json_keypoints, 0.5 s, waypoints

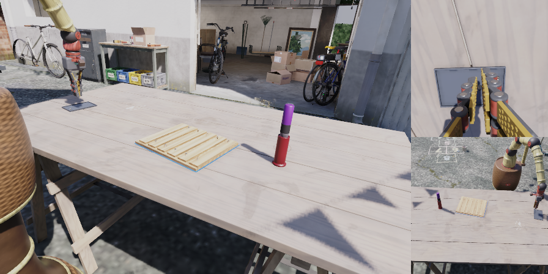R 622 247 92, 1 8 -100, -98 20 1, 6. Base. Camera -214 -897 437, 82 40 -41, 45 -89 4
{"arm": {"points": [621.1, 237.5, 211.9, 635.0, 244.0, 92.1, 609.4, 249.3, 92.3]}, "base": [0.0, 0.0, 0.000]}

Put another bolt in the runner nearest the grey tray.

{"arm": {"points": [663.2, 73.1, 211.2, 658.8, 44.8, 94.2, 638.0, 52.8, 95.1]}, "base": [-0.1, 0.2, 0.000]}
